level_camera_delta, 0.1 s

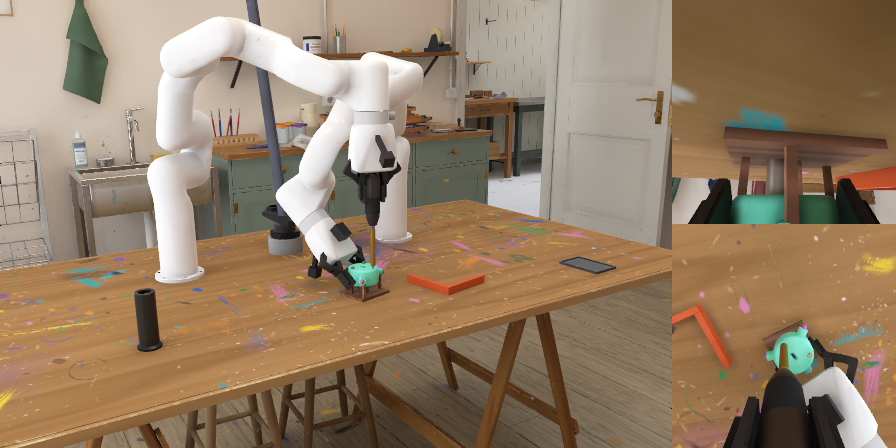R 74 269 1402, 0 100 -1, -96 -1 -29, 34. L 35 474 1429, 59 69 -42, 57 0 82, 70. Camera 516, -1 24 97, 100 3 0

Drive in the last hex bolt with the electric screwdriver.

R500505501500500500466 L501504501501500501490
